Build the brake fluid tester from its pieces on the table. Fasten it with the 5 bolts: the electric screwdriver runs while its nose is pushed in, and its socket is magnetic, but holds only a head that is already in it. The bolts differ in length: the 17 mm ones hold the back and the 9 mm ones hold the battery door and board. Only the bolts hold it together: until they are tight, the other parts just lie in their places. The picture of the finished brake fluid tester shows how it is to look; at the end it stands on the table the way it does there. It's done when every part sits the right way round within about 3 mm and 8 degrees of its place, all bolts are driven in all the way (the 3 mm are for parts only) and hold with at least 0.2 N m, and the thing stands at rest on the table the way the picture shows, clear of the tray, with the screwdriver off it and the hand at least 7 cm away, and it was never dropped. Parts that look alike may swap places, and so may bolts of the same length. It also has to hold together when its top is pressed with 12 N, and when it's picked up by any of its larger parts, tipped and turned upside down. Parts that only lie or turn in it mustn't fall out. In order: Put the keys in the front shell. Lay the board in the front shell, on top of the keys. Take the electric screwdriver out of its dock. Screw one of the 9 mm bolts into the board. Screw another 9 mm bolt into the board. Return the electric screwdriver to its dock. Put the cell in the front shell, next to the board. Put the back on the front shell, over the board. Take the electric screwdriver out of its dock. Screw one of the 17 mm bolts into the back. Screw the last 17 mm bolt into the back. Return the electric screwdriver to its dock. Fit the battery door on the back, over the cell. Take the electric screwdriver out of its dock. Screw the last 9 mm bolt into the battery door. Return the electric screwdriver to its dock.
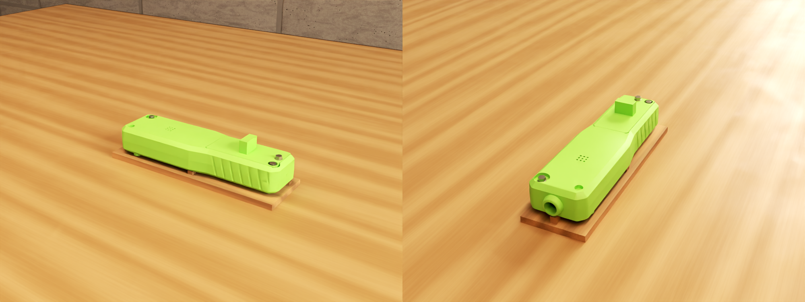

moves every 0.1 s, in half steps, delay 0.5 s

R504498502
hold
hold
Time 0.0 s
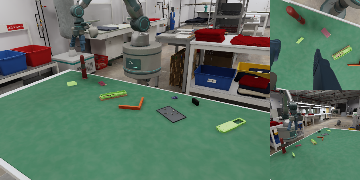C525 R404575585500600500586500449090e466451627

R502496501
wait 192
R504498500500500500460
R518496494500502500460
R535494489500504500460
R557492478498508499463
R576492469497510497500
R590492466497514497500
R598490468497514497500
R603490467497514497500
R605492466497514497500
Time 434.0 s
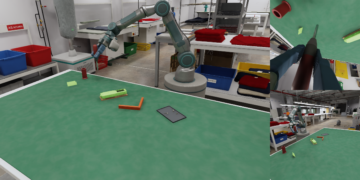C525 R428589585447571454566501425031e550507608

R588494426500474500500
R588496426498474499500
R591498428498476499500
R595498429498476499500
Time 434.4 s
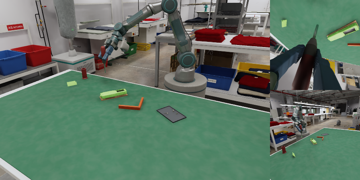C525 R446589569456571446578501437031e560503605

R595496429500476500500
R592496430501474498500
R590496430501474498500
R589498429498474499500
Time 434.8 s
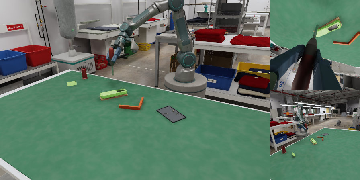C525 R463589554465571439587501451031e570500602

R590498430498476499500
R592498430500476500500
R592494430500474500500
R592494432500474500500
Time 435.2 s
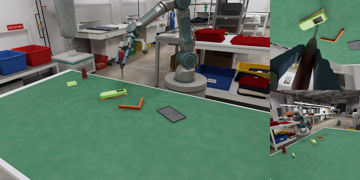C525 R481589540476571434594500467031e578498601

R589494433498476499500
R588496431498476499500
R589498427498474499500
R587496428500474500500
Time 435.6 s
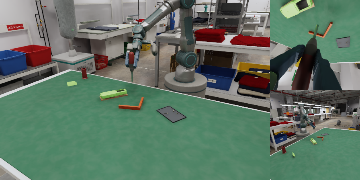C525 R499590525488571431599501483031e584497600

R587494433498474499500
R588492435498476499500
R590494431498476499500
R587506433500476500500
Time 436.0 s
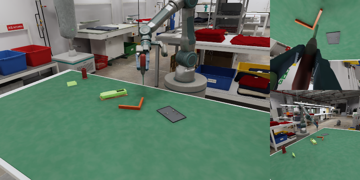C525 R517590511499571430600501500031e587497600

R579522436498476499500
R565548449498480499500
R549570462498484499500
R532576476
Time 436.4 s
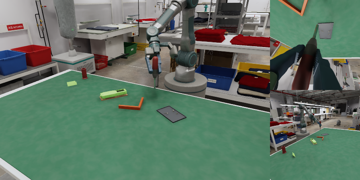C525 R535590497511571430599500516031e588497598

R516568487501496498500
R508552497500498500500
R504536500
R504520502
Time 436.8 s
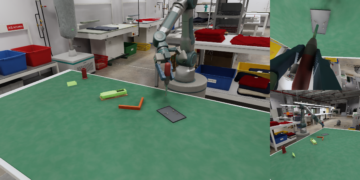C525 R548599486521571432595501530031e583498590

hold
hold
hold
hold
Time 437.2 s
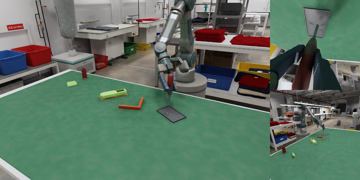C525 R551611484523570433595500532031e578500583

hold
hold
hold
hold
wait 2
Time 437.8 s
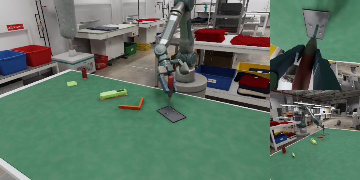C525 R551612484523570433595500532031e578501582

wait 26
R504498500
R510500498
R512502497
R512502497
R510502496
R510500496
R510500496
R512500497
R512502497
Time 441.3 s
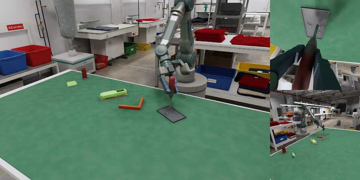C525 R553613483523570433595500532031e578501581

R510502498
R508502497
R506502496
R503502497
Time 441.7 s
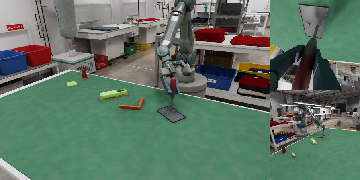C525 R555614482523570433595500532031e578501581

R501500498
R501500498
hold
R503500499
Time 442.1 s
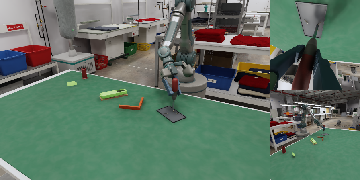C525 R556615481523570433595500532031e578501579

hold
R502498501
hold
hold
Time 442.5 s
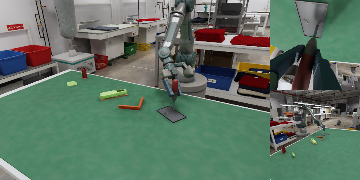C525 R556616480523570433595500532031e578502578

hold
hold
hold
hold
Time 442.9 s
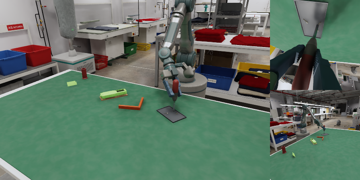C525 R557616480523570433595500532031e578502578

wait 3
R501498503
R500500504
R494500515
R489500526502502501500
R484498537502504501500
R484498539
R484498537500504500500
R489500532
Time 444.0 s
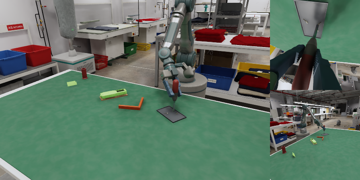C525 R556616480523570432595501532031e578502579

R494500524
R499498517
hold
hold
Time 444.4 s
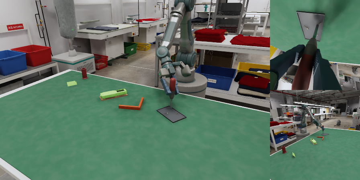C525 R553616488521570432595501530031e578501583

hold
hold
hold
hold
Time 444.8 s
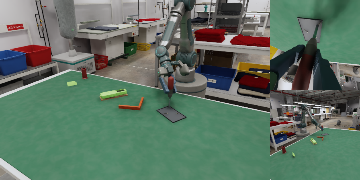C525 R552616491520570432596501529031e579500585

hold
R502496501
R500490500503502499500
R499486493510502498500
R496488483519502497500
R496496474526504494500
R494502469534504492500
R492506468536504491500
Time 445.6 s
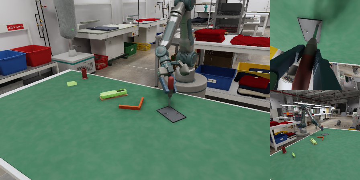C525 R552616491520571432596501529031e579500585

R490508467538504492500
R492510468536502491500
R491512470537500490500
R490514472537500490500
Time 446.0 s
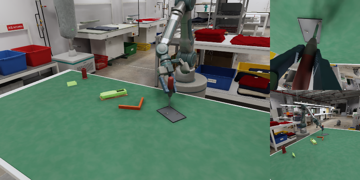C525 R551615487522579443596493527031e578501580

R488516473537500490500
R491518475536498487500
R495522476536496487500
R497524477536494487500
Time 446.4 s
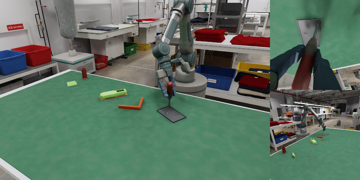C525 R549617480527590466596480521031e572507567

R499524478534494486500
R500526480533492484500
R501526483533492484500
R502522486530492486500
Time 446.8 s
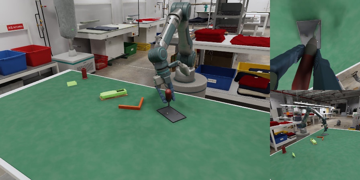C525 R547621475535593491593466515031e565517551

R502518490523492488500
R502514494515494491500
R501512498509496493500
R501508498
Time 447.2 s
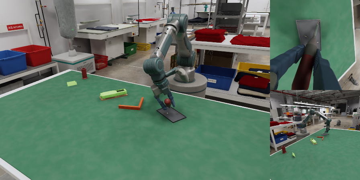C525 R546627470544588515588454509031e558534535

hold
R501498503500500500500
hold
hold
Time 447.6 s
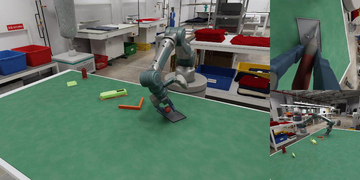C525 R547631468550581531584446506031e555547527

hold
hold
hold
hold
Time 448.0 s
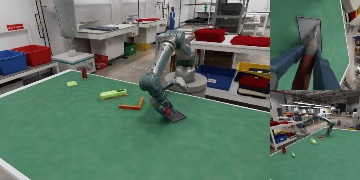C525 R547632467551580532583445506031e555548526

R500498500
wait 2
R501498503
hold
R501500503
hold
R501496503
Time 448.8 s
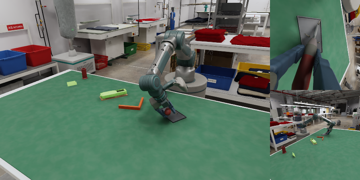C525 R547633467551580532583445506031e555548526

hold
hold
hold
hold
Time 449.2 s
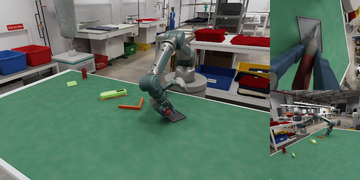C525 R547633467551580533583445505031e555549526

hold
hold
hold
hold
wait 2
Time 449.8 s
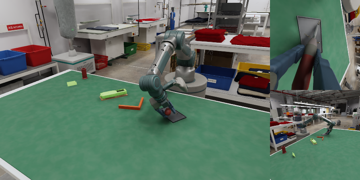C525 R547633467551580532583445505031e555548526

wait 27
R504496502500498500500
R509494504500494500500
R510492507499492502500
R509492510499494502500
R504492510
R501496509
R499498508
R501502509
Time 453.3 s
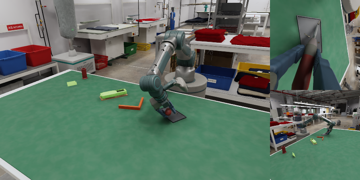C525 R548633468550580533583445508031e556548526

R500502504502502510500
R499502502506508522500
R499504502506514533500
R499504502506516537500
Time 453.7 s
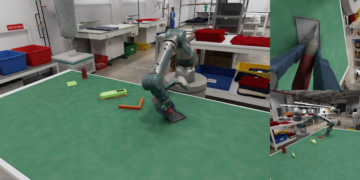C525 R549632469549580534583445509031e556546527

R497502501507516535500
R497502503507516535500
R495502502507516535500
R494502504509514536500
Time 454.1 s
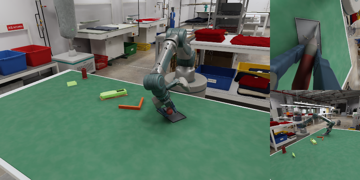C525 R548634469542584534588453505031e559543528

R494504504509514536500
R494504504508516538500
R493502506508516538500
R493502506507516535500
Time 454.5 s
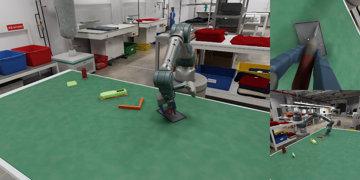C525 R548635469524591534597477493031e565538528

R493502506507516535500
R491502505509516536500
R491500505509514536500
R491500507509514536500
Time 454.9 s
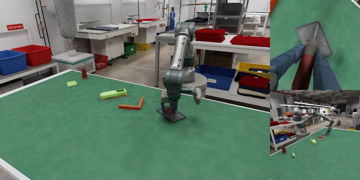C525 R546636469504593537598503482031e571537527

R493496506505510528500
R498494506
R497490501
R498488495499498497500
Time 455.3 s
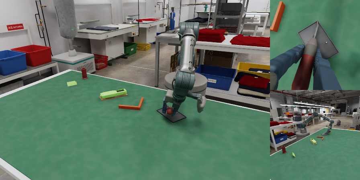C525 R545637469486590542592528471031e576539525

R499488493497496492500
R502488494491492485500
R503486497487488479500
R505482498487486475500
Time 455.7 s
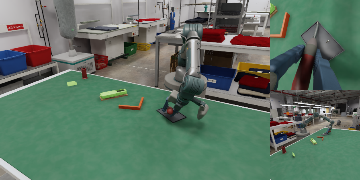C525 R544637469475585545585542467031e578540523

R505482498488484473500
R506484496486484470500
R506486496488486471500
R503486497489488474500
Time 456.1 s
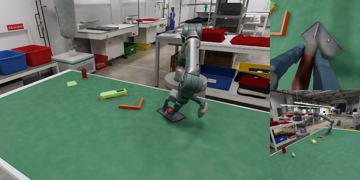C525 R544635467479589541589535470031e577537526

R502488496492488477500
R500488500493490482500
R500492500495494487500
R501494503497496492500
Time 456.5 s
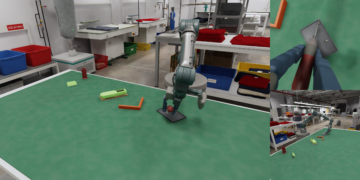C525 R545633466493595531596514478031e573533530

R501496503498498495500
hold
hold
hold
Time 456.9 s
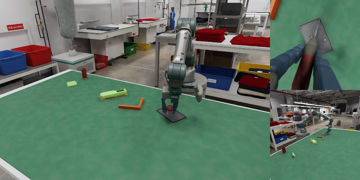C525 R546631465506596526599498485031e570532532

hold
hold
hold
hold
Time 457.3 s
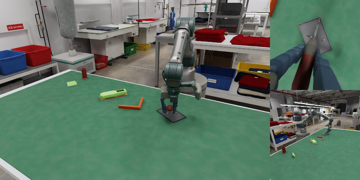C525 R546631466509596525599495486031e570532532

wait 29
R501496503500496496500
R505496504500492489500
R508496506501488483500
R510496507500484478500
R512498507500480474500
R514498508501478472500
R514498508502478470500
R514498508504476471500
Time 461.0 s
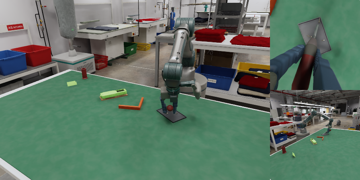C525 R547631466512596525599490490031e568533532

R513500510505476472500
R513500510507478473500
R511500509506482476500
R508498508506484481500
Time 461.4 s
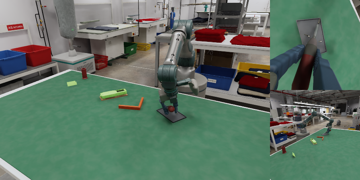C525 R549632467526592528596472504031e565537530

R508498508504488486500
R504498506503494493500
R503496508502498496500
R501496509
